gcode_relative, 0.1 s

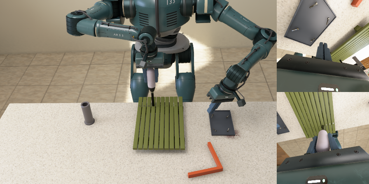R 412 -18 193, 0 0 -100, 3 -100 0, 34. L 463 234 62, 0 -40 -92, 49 -80 35, 2. Base. Camera 1444 103 988, -76 -13 -64, -10 99 -9

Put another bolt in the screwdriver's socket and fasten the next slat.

T1 G91 G1 X0.0 Y0.0 Z-0.6 A0.0 B0.0 C0.0 S0.4
T2 G91 G1 X-3.6 Y-3.8 Z0.5 A-4.8 B2.9 C4.3 S0.0
